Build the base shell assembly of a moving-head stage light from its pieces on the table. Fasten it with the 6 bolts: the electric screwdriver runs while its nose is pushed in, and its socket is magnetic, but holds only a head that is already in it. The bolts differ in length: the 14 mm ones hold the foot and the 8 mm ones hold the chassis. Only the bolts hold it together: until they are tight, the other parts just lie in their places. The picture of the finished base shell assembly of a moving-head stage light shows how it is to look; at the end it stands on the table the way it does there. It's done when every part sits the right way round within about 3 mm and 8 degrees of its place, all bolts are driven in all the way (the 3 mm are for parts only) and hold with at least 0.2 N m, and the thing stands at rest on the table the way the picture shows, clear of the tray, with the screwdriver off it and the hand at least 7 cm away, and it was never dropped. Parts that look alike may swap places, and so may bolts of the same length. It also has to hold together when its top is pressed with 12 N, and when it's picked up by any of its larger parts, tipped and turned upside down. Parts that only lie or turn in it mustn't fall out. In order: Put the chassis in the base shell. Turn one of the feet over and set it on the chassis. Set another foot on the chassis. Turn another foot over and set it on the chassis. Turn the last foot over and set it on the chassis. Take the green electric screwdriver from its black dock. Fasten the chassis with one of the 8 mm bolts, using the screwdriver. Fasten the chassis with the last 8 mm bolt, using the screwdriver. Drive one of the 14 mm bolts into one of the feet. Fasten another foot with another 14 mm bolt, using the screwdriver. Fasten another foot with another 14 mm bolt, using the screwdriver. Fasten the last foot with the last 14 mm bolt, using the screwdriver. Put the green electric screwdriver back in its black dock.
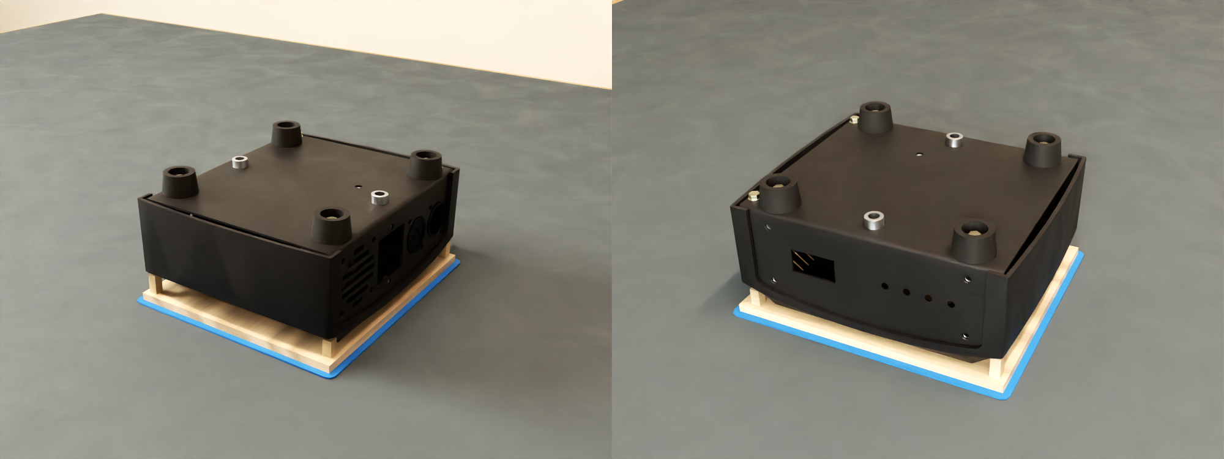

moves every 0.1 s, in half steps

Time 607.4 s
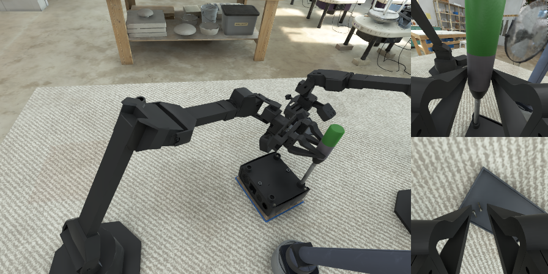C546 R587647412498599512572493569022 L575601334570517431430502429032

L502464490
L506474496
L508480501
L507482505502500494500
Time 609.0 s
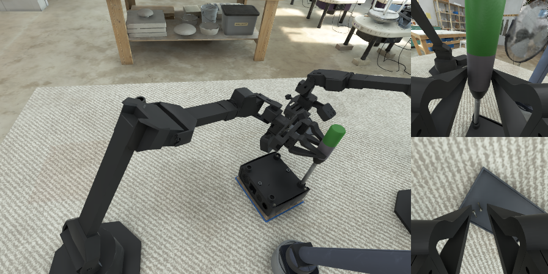C546 R587647412498599512572493569022 L576601334570517431430502429032

L500480506
L497472503
L494464498503500493500
L493460495
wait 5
L495462496
L496466499
L496474499504500495500
L497486501503500497500
L497500501502500501500
L499516502501500503500
L499528502500500506500
L497534503
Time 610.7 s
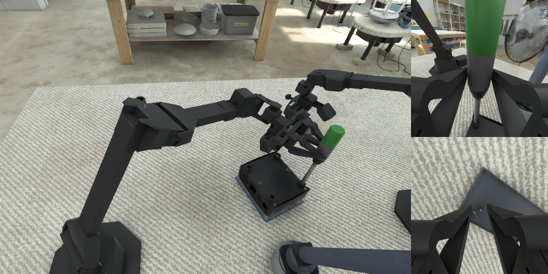C546 R587647412498599512572493569022 L576602334570517431430502429032

L497534503
hold
L497534503502500507500
hold
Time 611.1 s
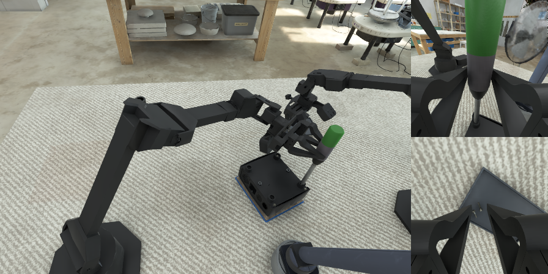C546 R587647412498599512572493569022 L576602334570516431430501429032

hold
hold
hold
hold
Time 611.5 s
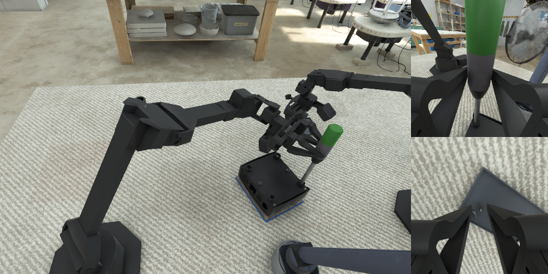C546 R587647412498599512572493569022 L576602335571516431430501428032

hold
hold
L498534495
hold
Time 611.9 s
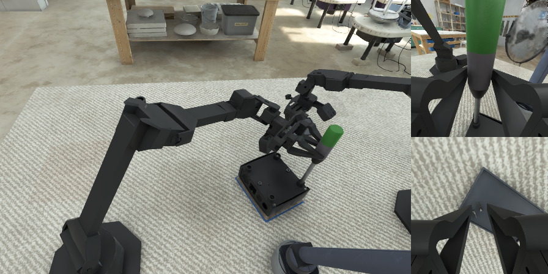C546 R587647412498599512572493569022 L576603335571516431430501428032

hold
hold
hold
hold
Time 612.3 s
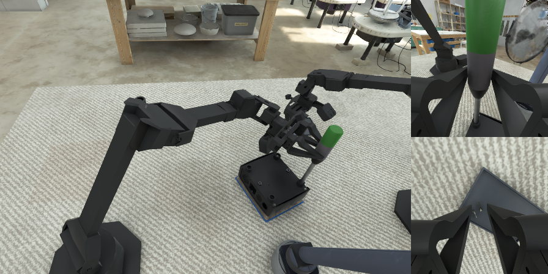C546 R587647412498599512572493569022 L576603335571516431430502428032

hold
hold
hold
hold
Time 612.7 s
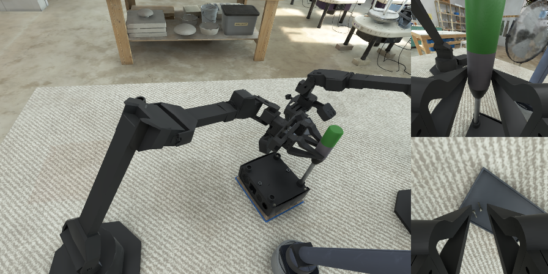C546 R587647412498599512572493569022 L576603335571516431430502428032

hold
hold
hold
L497520497
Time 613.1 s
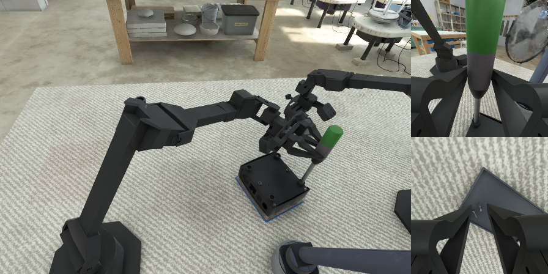C546 R587647412498599512572493569022 L576603335571516431430502428032

L497496497505502504500
L497474497507502498500
L497460497508502495500
L498450495507502494500
